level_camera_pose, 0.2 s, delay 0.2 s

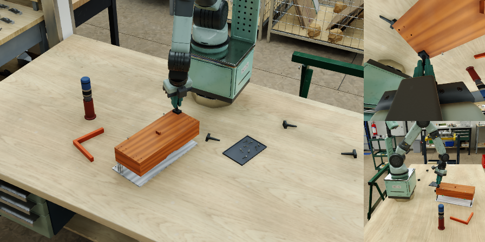R -19 1078 1529, -5 96 26, -90 7 -44, 7. Camera 1239, 0 61 80, 100 0 0
R495770632495596526410507456007

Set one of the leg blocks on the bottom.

R495770632495596526410507457020
